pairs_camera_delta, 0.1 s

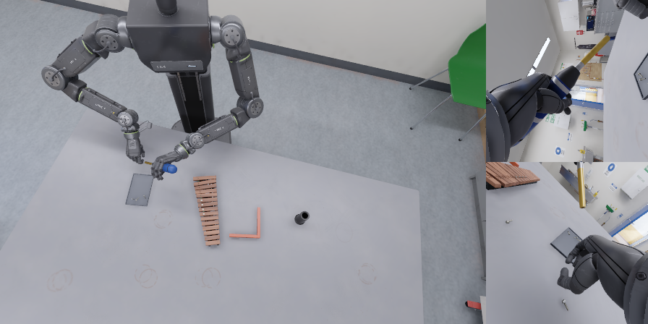R -464 -13 1179, 4 52 85, 5 85 -52, 4, tips 14 28 91, 15 51 92, 6 37 62, -9 34 55, -18 33 50. L -329 60 1004, -28 96 6, 80 20 57, 0, tips 14 -48 101, 18 -59 104, 4 -34 103, -10 -49 102, -23 -47 90. Base. Camera 1137, 5 -40 -92

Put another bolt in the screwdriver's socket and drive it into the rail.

R: position x=-31 y=-19 z=+13 rotation rx=+5.1 ry=+1.5 rz=+10.2 grip=-1 thumb thumb_x=+0 thumb_y=+0 thumb_z=+0 index index_x=+0 index_y=+0 index_z=+0 middle middle_x=+0 middle_y=+0 middle_z=+0 ring ring_x=+0 ring_y=+0 ring_z=+0 little little_x=+0 little_y=+0 little_z=+0 | L: position x=-5 y=-12 z=+3 rotation rx=-0.1 ry=+0.3 rz=+0.6 thumb thumb_x=-2 thumb_y=-12 thumb_z=-6 index index_x=+0 index_y=+3 index_z=+0 middle middle_x=+0 middle_y=+5 middle_z=-3 little little_x=+0 little_y=+0 little_z=+0 | base forward=+0 left=+0 turn_left=+0.0
